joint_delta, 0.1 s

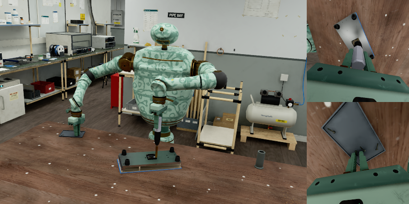R joints -13 69 -9 104 84 -81 -43, 304 -477 778, 0 0 -100, -99 11 0, 11. L joints 98 28 -98 100 121 -100 5, 465 99 991, 0 1 -100, 99 -15 0, 29. Torso joints 348. Base. Camera 1757 454 1515, -92 -27 -29, -30 95 5

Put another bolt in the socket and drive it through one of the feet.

R505494495494495500497500 L494502501501491506497490 B500500500
